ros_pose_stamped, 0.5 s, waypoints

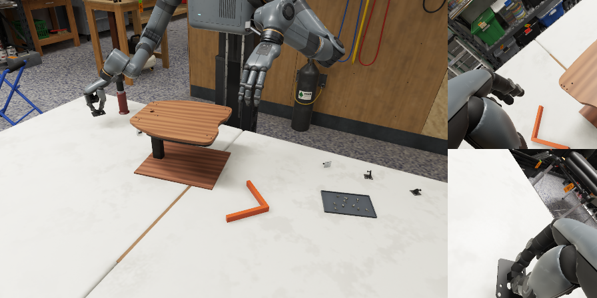R 485 -356 842, 0 -1 -100, 58 -81 0, 0, tips 16 37 123, 24 56 125, 6 44 66, -13 42 58. L 511 325 1066, 0 0 -100, -100 0 0, 96, tips 17 13 122, 29 -106 123, 6 -107 125, -18 -107 121. Base. Camera 1301 622 1406, -76 -37 -54, -45 89 2
right_pose: {position: {x: 0.4847, y: -0.3560, z: 0.8421}, orientation: {x: 0.952, y: 0.307, z: -0.003, w: 0.003}}
right_gripper: {position: 0.0000}
right_thumb: {thumb_x: 0.0163, thumb_y: 0.0372, thumb_z: 0.1232}
right_index: {index_x: 0.0243, index_y: 0.0557, index_z: 0.1249}
right_middle: {middle_x: 0.0056, middle_y: 0.0440, middle_z: 0.0657}
right_ring: {ring_x: -0.0135, ring_y: 0.0422, ring_z: 0.0580}
left_pose: {position: {x: 0.5115, y: 0.3248, z: 1.0661}, orientation: {x: 0.706, y: -0.708, z: 0.000, w: 0.002}}
left_gripper: {position: 0.0960}
left_thumb: {thumb_x: 0.0168, thumb_y: 0.0126, thumb_z: 0.1220}
left_index: {index_x: 0.0291, index_y: -0.1060, index_z: 0.1235}
left_middle: {middle_x: 0.0056, middle_y: -0.1069, middle_z: 0.1246}
left_ring: {ring_x: -0.0180, ring_y: -0.1070, ring_z: 0.1210}
base: {forward: 0.0000, left: 0.0000, turn_left: 0.000}

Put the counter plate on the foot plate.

right_pose: {position: {x: 0.5076, y: -0.2650, z: 0.9113}, orientation: {x: 0.823, y: 0.568, z: -0.003, w: 0.001}}
right_thumb: {thumb_x: 0.0178, thumb_y: 0.0437, thumb_z: 0.1216}
right_index: {index_x: 0.0242, index_y: 0.0495, index_z: 0.1228}
right_middle: {middle_x: 0.0056, middle_y: 0.0440, middle_z: 0.0656}
right_ring: {ring_x: -0.0133, ring_y: 0.0415, ring_z: 0.0580}
left_pose: {position: {x: 0.5115, y: 0.3248, z: 1.0660}, orientation: {x: 0.706, y: -0.708, z: -0.001, w: 0.002}}
